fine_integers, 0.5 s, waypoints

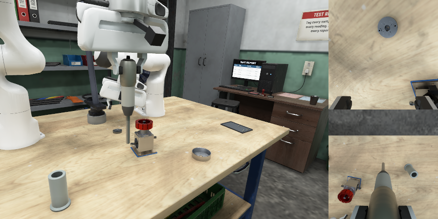R 622 -172 351, -1 0 -100, 0 -100 0, 37. L 261 3 138, -1 -30 -95, 57 78 -25, 79. Camera 1004 -402 389, -71 64 -28, 66 75 5
62240,-17237,35129,-31386,6,80,3719,26124,289,13771,9119,28876,-4463,7936

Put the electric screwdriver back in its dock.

62631,-17709,35205,-31398,34,23,0,19589,1942,12667,17356,26121,-197,7935
